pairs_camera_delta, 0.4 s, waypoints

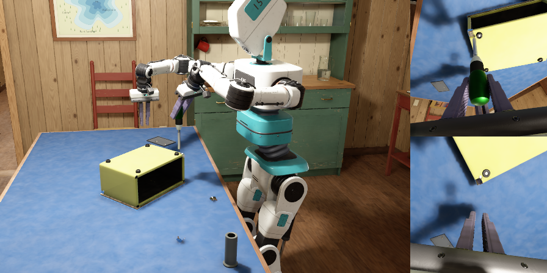R -288 -66 1993, -6 88 47, -95 10 -31, 15. L -120 -95 1810, -43 67 60, -64 24 -73, 38. Base. Camera 829, 1 -95 -33

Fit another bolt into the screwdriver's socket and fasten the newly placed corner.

R: position x=+0 y=+0 z=+0 | L: position x=+0 y=+11 z=+2 grip=-37 | base forward=+0 left=+0 turn_left=+0.0
